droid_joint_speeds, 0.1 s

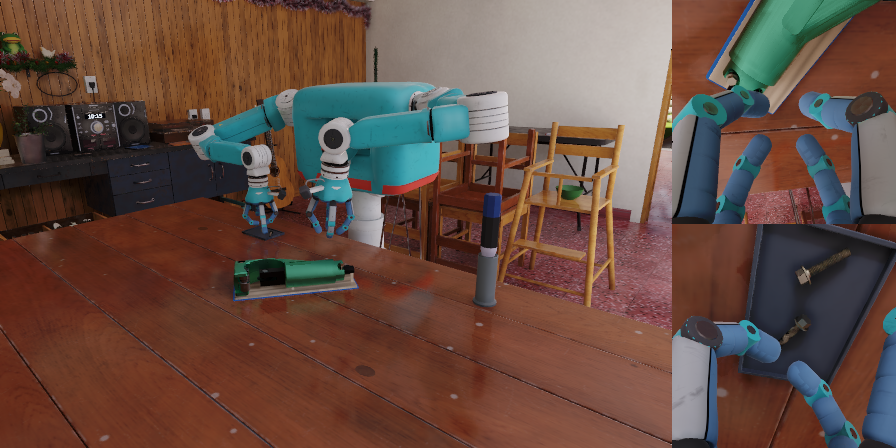R joints 53 54 -73 136 -118 89 -56, 278 -197 783, 0 -1 -100, 84 -54 0, 12, tips 0 -13 111, 92 0 112, 0 13 111, -95 0 110. L joints 75 66 -72 116 -87 75 19, 416 221 890, 0 -15 -99, 71 -70 11, 31, tips 0 23 123, 22 0 123, 0 -22 123, -22 0 123. Torso joints 399. Base. Camera 1146 902 1216, -71 -64 -30, -67 75 -2

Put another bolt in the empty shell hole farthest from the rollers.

[-0.04, 0.00, -0.03, -0.06, -0.05, -0.05, -0.05, 0.90, 0.000, 0.000, 0.000, 0.000, 0.000, 0.000, 0.000, 0.000, 0.000, 0.000, 0.000, 0.000, -0.18, -0.04, 0.50, 0.11, 0.34, -0.27, 0.04, 0.68, 0.000, 0.012, -0.002, 0.015, 0.000, 0.000, 0.000, -0.014, 0.000, -0.013, 0.000, 0.000, -0.015, 0.000, 0.000, 0.00]
